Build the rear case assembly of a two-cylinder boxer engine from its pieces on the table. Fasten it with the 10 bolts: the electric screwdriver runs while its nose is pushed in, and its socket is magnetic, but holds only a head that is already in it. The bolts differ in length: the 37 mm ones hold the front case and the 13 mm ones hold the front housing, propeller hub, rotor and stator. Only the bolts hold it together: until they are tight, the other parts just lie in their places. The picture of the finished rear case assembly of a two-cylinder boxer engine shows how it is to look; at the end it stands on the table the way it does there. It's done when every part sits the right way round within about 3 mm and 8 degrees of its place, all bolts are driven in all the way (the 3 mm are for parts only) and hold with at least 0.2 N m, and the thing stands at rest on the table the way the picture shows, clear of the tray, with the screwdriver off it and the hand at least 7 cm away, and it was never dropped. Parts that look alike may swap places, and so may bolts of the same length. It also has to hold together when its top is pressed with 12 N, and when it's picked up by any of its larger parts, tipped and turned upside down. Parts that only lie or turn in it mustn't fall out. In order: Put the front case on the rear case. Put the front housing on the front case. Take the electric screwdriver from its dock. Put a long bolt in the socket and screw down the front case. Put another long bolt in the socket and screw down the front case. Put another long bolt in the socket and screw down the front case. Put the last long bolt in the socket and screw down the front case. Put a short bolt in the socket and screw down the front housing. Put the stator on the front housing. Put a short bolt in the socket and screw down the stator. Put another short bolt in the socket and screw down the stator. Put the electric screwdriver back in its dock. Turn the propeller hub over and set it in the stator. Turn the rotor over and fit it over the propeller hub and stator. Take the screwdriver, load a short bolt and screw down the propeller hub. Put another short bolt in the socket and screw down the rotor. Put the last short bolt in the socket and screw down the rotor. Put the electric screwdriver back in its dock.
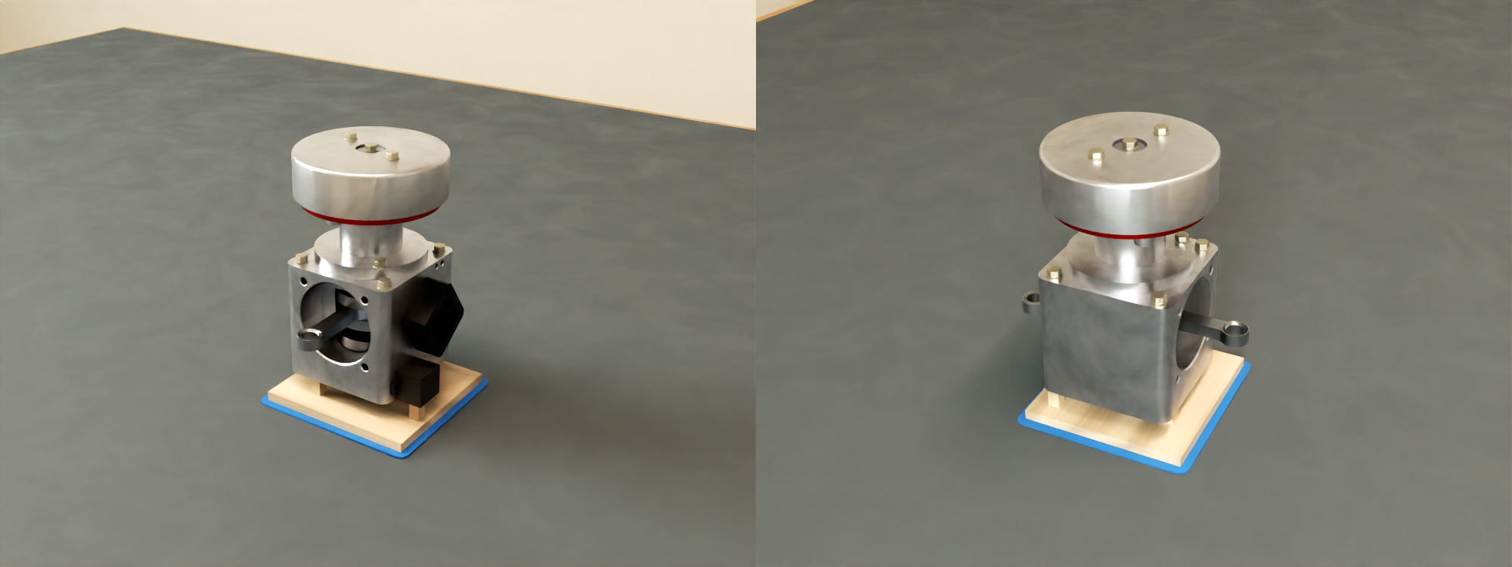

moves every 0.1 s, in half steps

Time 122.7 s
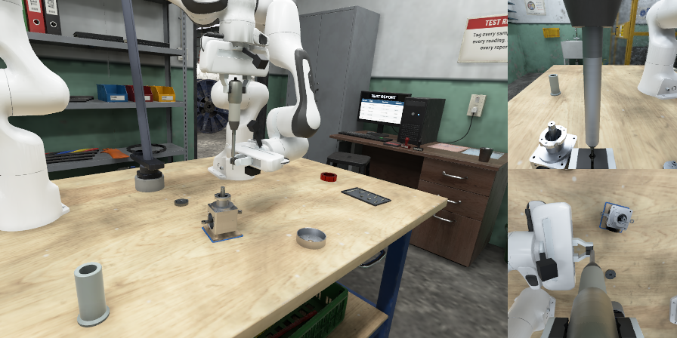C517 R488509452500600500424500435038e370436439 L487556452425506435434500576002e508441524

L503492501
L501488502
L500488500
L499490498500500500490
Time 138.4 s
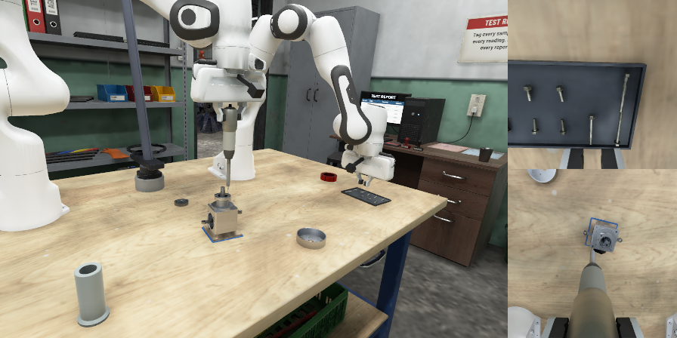C517 R486526435500600500424500435038e372436435 L607590515500600500442500582014e533453526

R499514498
R500510500
hold
hold
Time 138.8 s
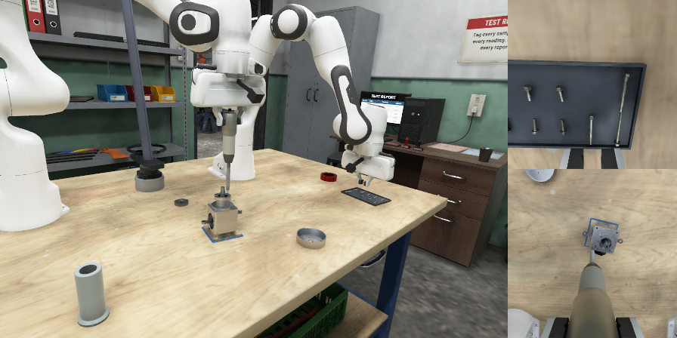C517 R486528435500600500424500435038e373436434 L607590515500600500442500582014e533453526

hold
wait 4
R500500500 L500502500500500500496
R501504502 L502506499
R501510502 L502512499500502500500
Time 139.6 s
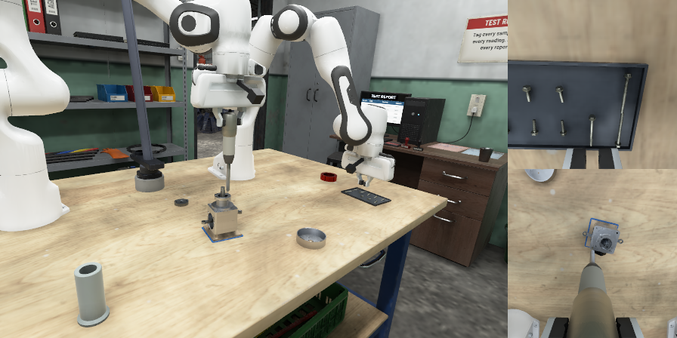C517 R486529435500600500424500435038e373436434 L608591515500600500442500582010e534453526

R500518500 L500520500
R499524498 L499526498500504500500
R499522498 L501524497
R500514500 L500520500
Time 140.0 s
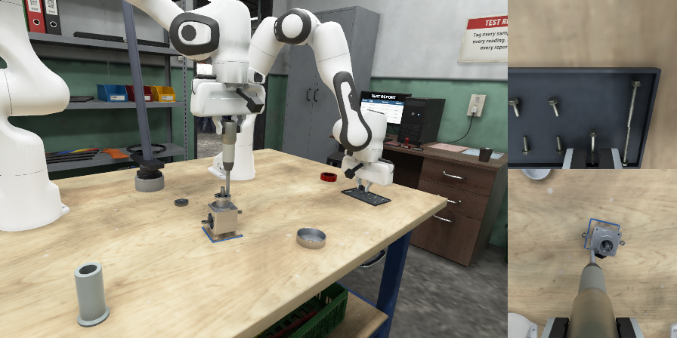C517 R486534435500600500424500435038e375437432 L608596515499600500444500583010e537456525

R500508500 L501514502
R500506500 L500510500
R500506500 L499506498
R500506500
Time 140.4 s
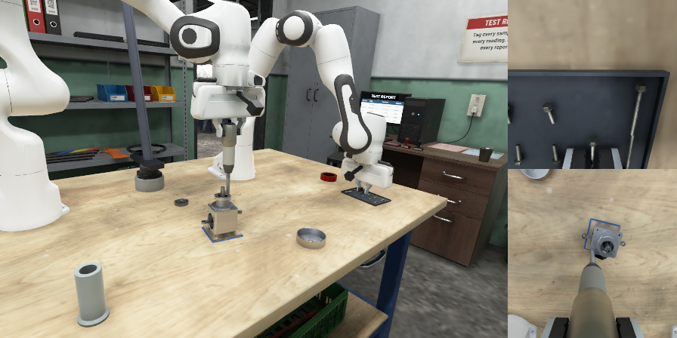C517 R486535435500600500424500435038e376437431 L608598515499600500444500583010e538457524

R500508500
R500510500
R500510500
R498512501
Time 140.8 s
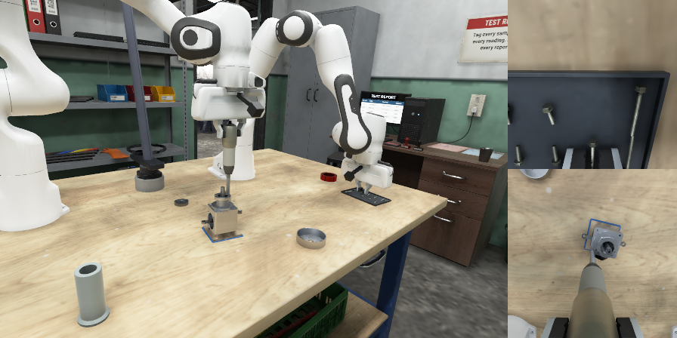C517 R486536435500600500424500434038e376437431 L608598515499600500444500583010e538458524

R498512501
hold
R499512498
hold
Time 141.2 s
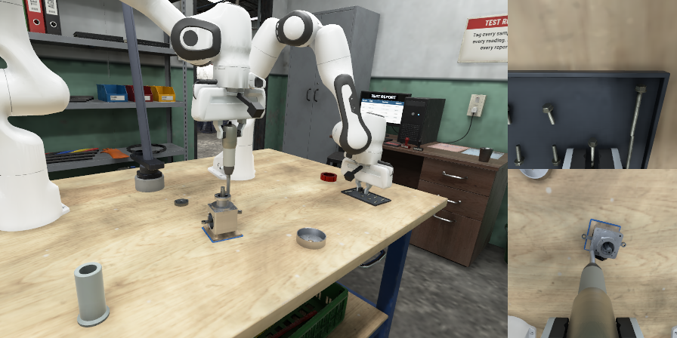C517 R486536435500600500424500434038e377437430 L608598515499600500444500583010e538457524

R498512501
R498512501
hold
hold
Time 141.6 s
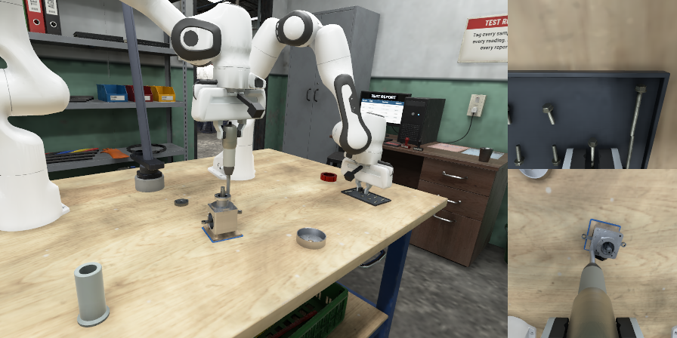C517 R486536435500600500424500434038e377437430 L608598515499600500444500583010e538457524

hold
hold
L500500500500500500490
hold
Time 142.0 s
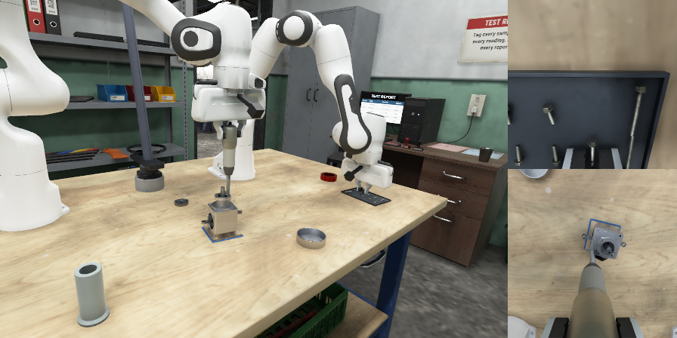C517 R486536435500600500424500435038e377437430 L608598515499600500444500583006e538457524

hold
hold
hold
hold
